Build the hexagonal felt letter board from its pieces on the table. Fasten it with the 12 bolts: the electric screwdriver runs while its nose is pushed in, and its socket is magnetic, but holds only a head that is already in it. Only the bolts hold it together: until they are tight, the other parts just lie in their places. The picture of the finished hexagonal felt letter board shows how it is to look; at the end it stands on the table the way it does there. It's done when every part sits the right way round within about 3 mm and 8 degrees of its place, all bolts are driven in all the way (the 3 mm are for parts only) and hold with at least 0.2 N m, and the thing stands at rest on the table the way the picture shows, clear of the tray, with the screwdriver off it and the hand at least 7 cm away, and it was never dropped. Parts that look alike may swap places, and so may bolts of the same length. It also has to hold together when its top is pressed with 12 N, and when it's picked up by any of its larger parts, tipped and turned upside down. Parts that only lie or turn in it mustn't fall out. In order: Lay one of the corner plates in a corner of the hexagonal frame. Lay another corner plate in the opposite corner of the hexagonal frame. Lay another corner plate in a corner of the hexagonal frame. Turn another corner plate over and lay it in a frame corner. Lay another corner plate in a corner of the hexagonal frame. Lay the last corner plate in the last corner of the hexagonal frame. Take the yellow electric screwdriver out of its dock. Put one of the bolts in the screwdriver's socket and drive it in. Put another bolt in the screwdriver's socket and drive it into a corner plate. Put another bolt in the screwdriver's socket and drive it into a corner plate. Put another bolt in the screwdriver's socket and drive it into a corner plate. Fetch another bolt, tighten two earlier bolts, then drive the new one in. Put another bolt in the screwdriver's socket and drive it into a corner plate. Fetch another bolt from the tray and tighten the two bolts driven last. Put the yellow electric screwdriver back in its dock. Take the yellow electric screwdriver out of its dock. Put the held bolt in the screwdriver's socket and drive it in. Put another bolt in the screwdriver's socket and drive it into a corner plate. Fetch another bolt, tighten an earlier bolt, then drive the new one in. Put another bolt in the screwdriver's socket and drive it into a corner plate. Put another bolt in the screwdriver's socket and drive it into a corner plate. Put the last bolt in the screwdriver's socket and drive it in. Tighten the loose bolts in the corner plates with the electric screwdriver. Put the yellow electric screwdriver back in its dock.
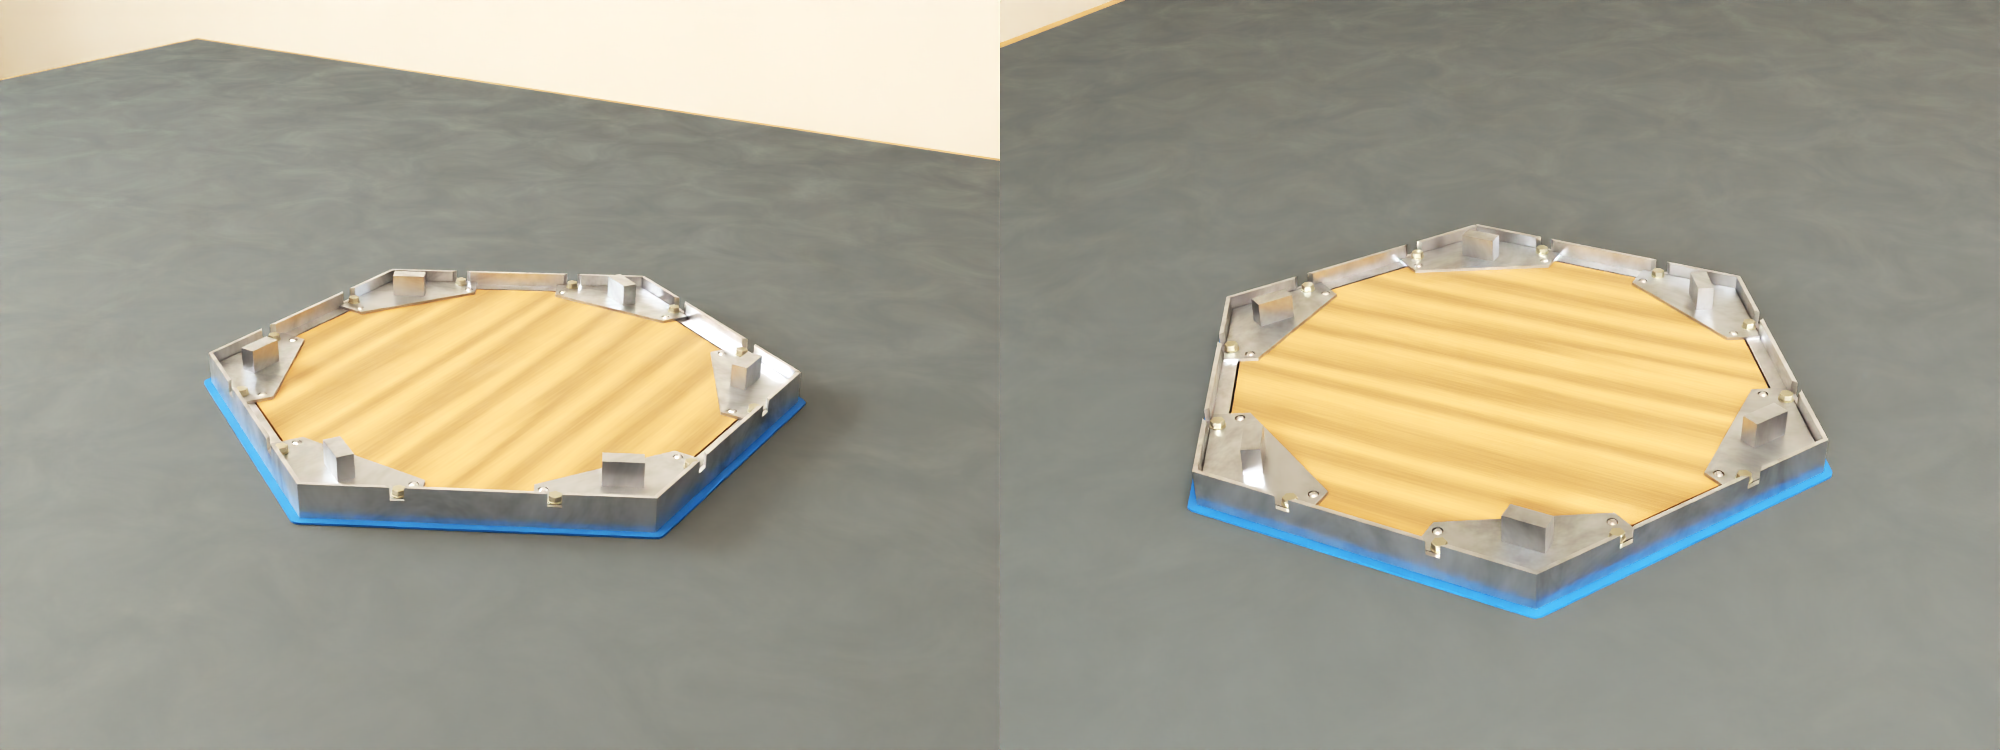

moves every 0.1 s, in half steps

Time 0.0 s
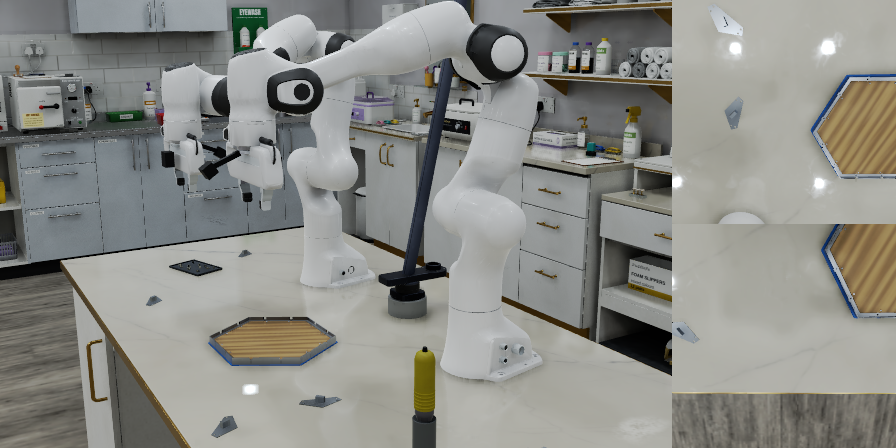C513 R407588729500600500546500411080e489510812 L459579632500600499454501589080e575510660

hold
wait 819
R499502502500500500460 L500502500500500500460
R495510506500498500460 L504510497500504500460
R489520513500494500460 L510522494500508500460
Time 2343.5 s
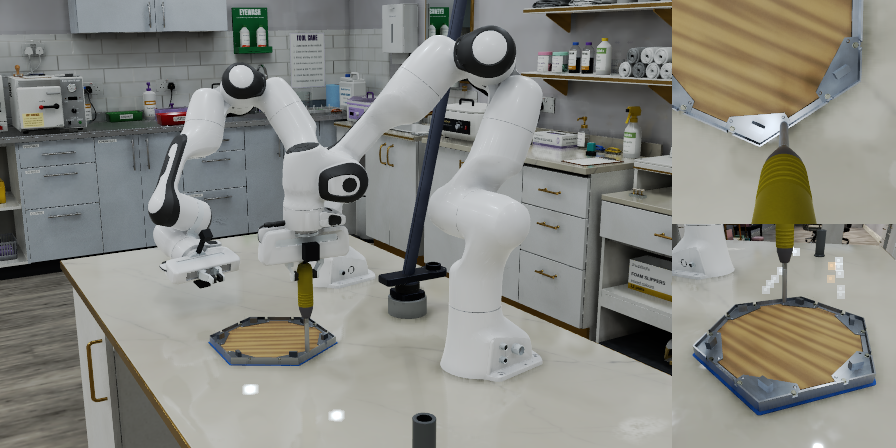C513 R421650741562526426423500436010e429536830 L480628670498600505593500538034e579513675

hold
hold
hold
hold
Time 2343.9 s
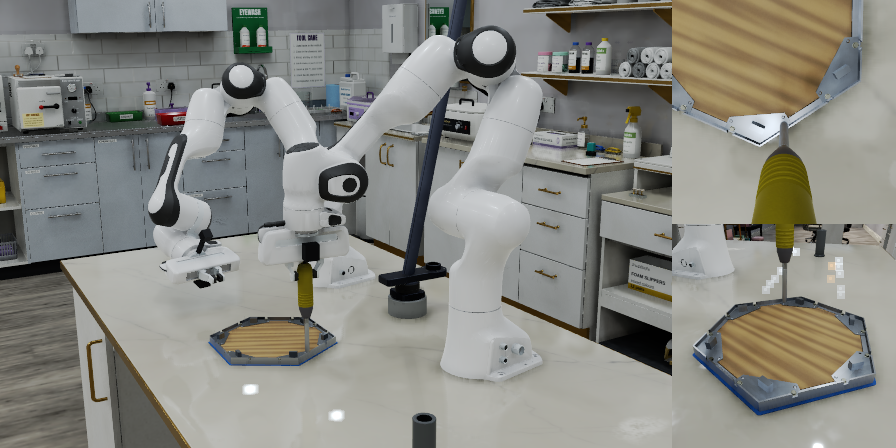C513 R421650741562526426423500436010e429536830 L480628670498600505593500538034e579513675

hold
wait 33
L500502500
L500510500
L500512500
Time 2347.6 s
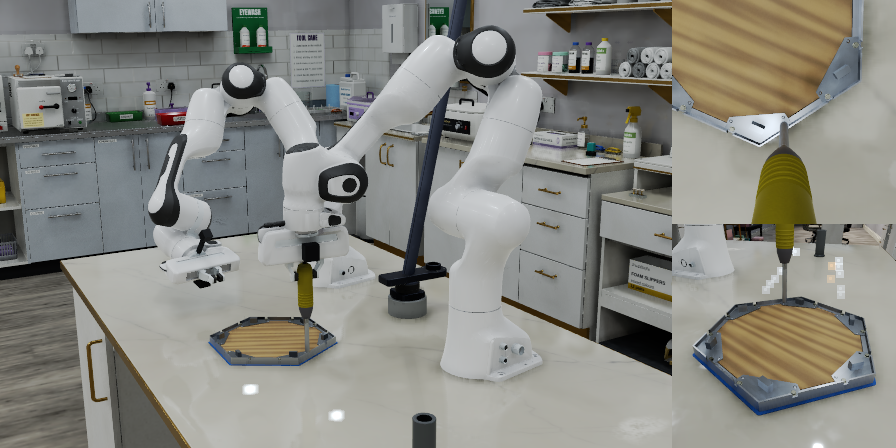C513 R421650741562526426423500436010e429536830 L480629670498600505593500538034e578513675

L500502500
L500496500
hold
L500500500
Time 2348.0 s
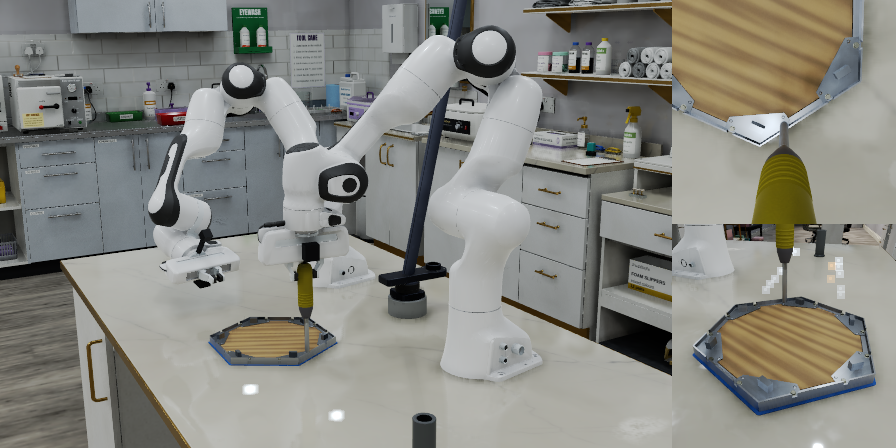C513 R421650741562526426423500436010e429536830 L480628670498600505593500538034e579513675

hold
L500500500
hold
hold
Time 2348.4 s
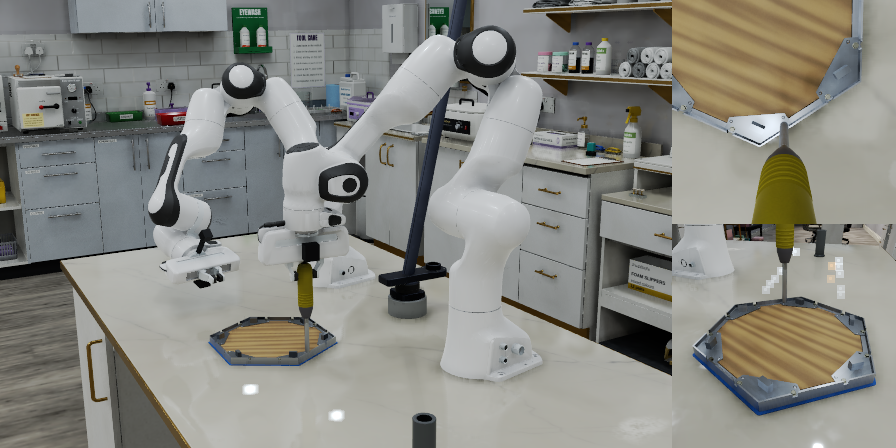C513 R421650741562526426423500436010e429536830 L480628670498600506593500538034e579513675

hold
hold
hold
hold
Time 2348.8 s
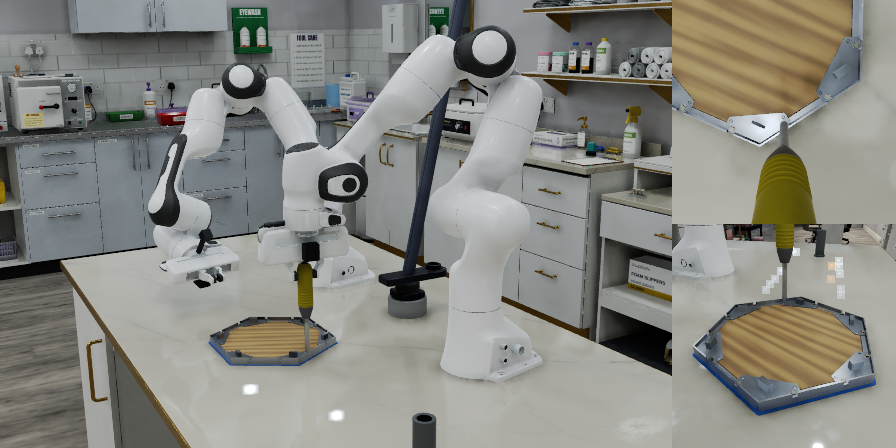C513 R421650741562526426423500436010e429536830 L480628670498600505593500538034e579513675

hold
hold
hold
hold
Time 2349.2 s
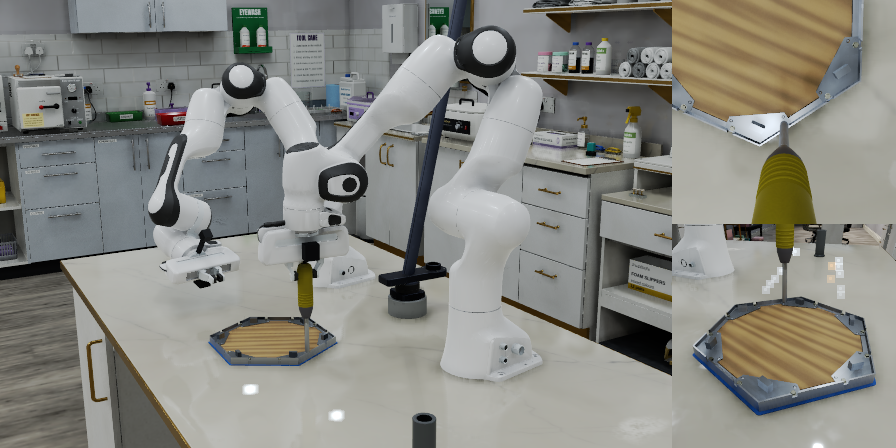C513 R421650741562526426423500436010e429536830 L480628670498600505593500538034e579513675

hold
hold
hold
hold
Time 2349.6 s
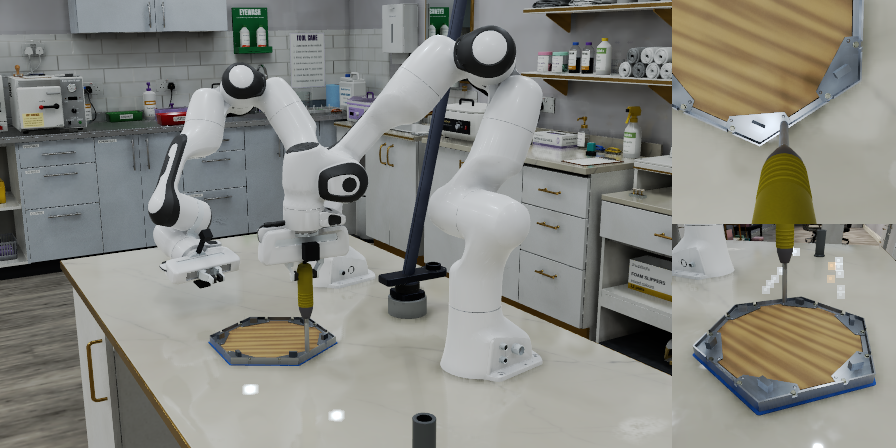C513 R421650741562526426423500436010e429536830 L480628670498600505593500538034e579513675

hold
hold
hold
hold
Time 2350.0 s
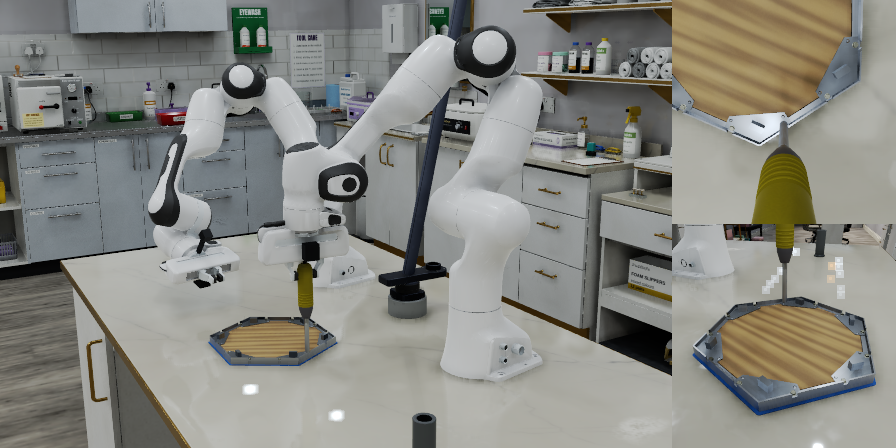C513 R421650741562526426423500436010e429536830 L480628670498600505593500538034e579513675

hold
hold
hold
L500506500
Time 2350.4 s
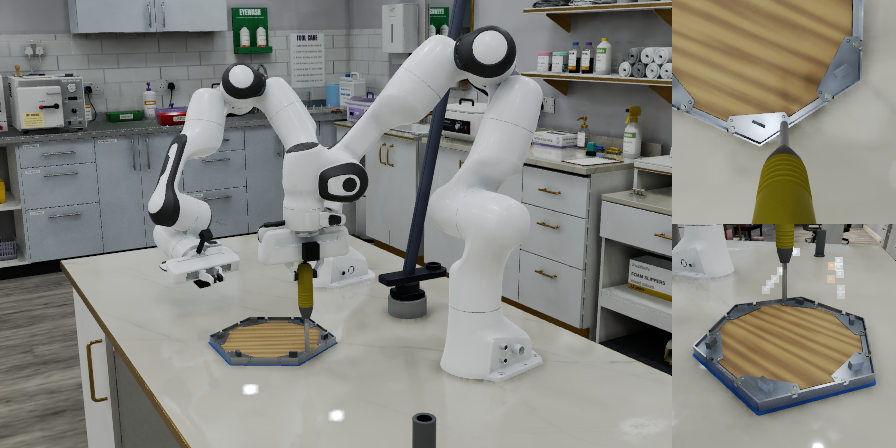C513 R421650741562526426423500436010e429536830 L480628670498600505593500538033e579513675

L500514500
L500508500
L500498500
L502496501
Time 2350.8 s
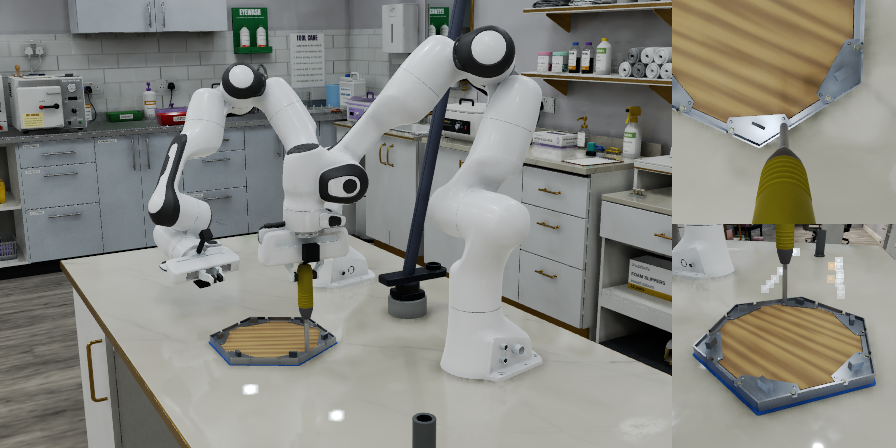C513 R421650741562526426423500436010e429536830 L480629670498600506592500539034e579513675

L501498498
hold
hold
hold
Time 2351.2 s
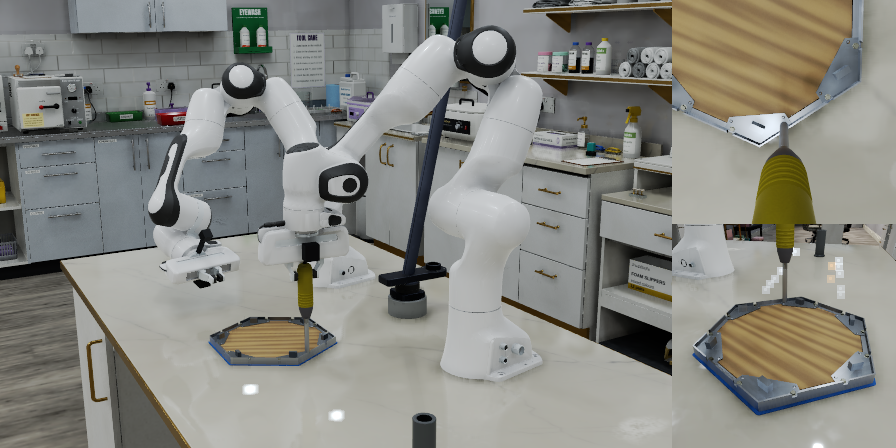C513 R421650741562526426423500436010e429536830 L480628670498600506593500538034e579513675

hold
hold
hold
hold
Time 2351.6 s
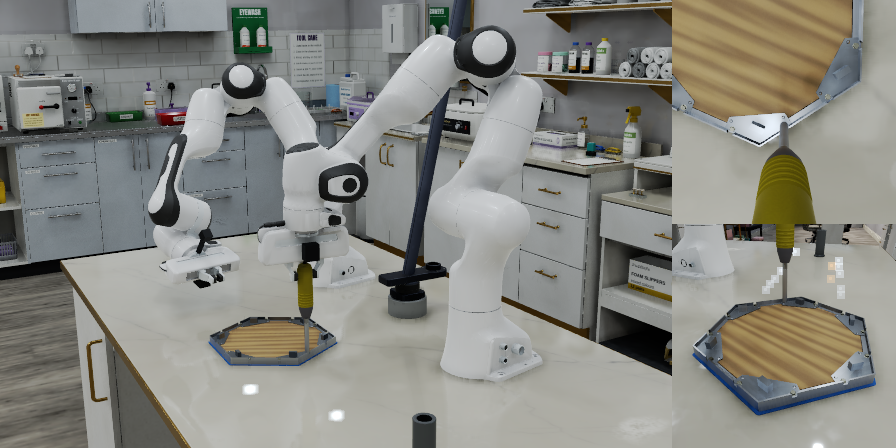C513 R421650741562526426423500436010e429536830 L480628670498600506593500538034e579513675

hold
hold
hold
hold
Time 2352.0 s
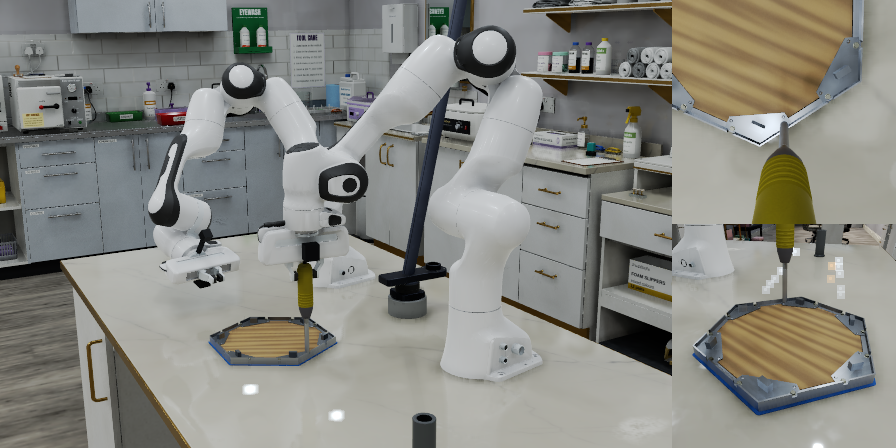C513 R421650741562526426423500436010e429536830 L480628670498600505593500538034e579513675

hold
hold
hold
hold
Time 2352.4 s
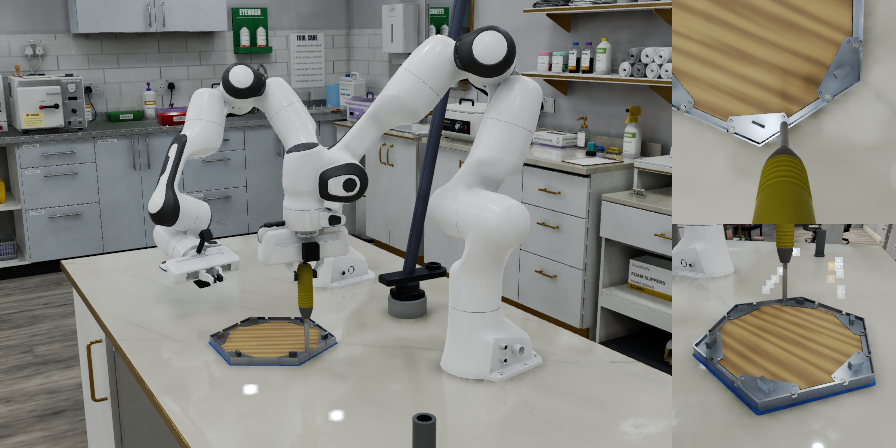C513 R421650741562526426423500436010e429536830 L480628670498600505593500538034e579513675

hold
hold
hold
hold
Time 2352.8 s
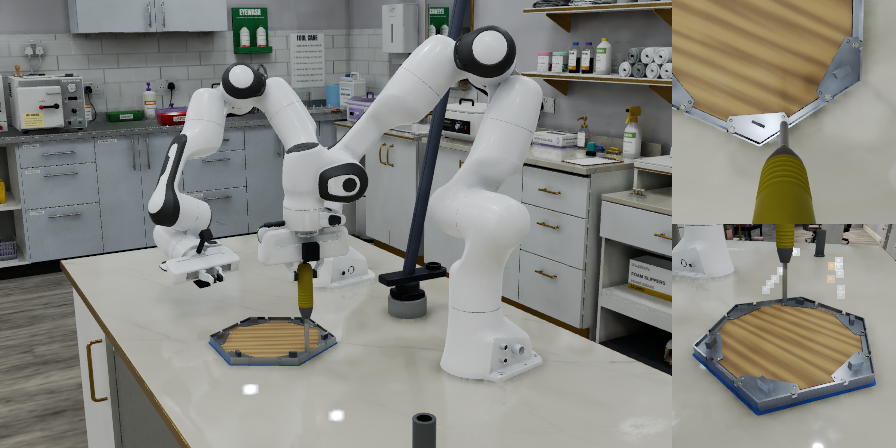C513 R421650741562526426423500436010e429536830 L480628670498600505593500538034e579513675

hold
hold
hold
hold
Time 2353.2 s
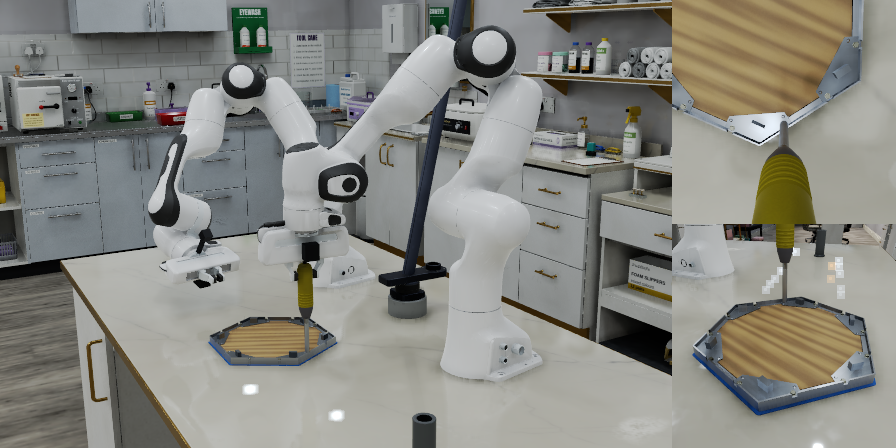C513 R421650741562526426423500436010e429536830 L480628670498600505593500538034e579513675

L500504500
L500512500
hold
L502502501
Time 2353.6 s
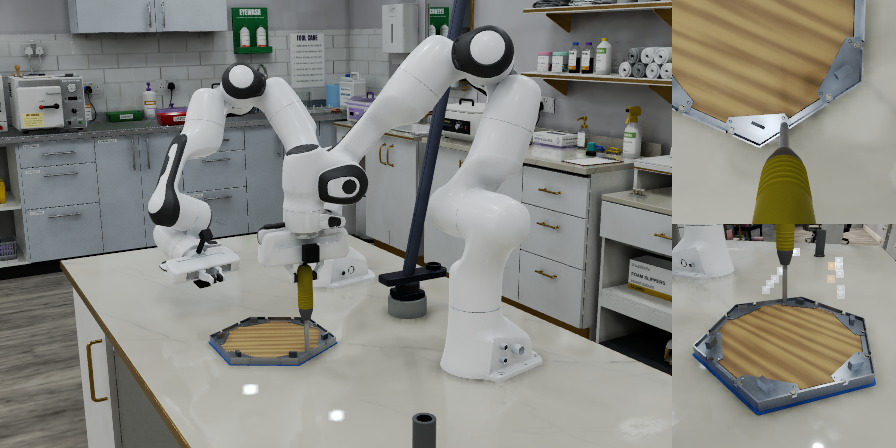C513 R421650741562526426423500436010e429536830 L480629670498600505592500538034e578512675

L502496501
L500498500
L500500500
L500500500
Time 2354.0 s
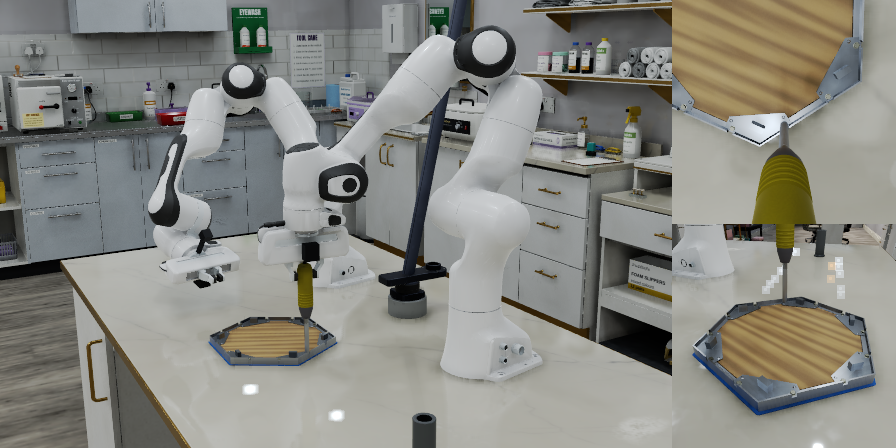C513 R421650741562526426423500436010e429536830 L480628670498600505593500538034e579513675

hold
hold
hold
hold
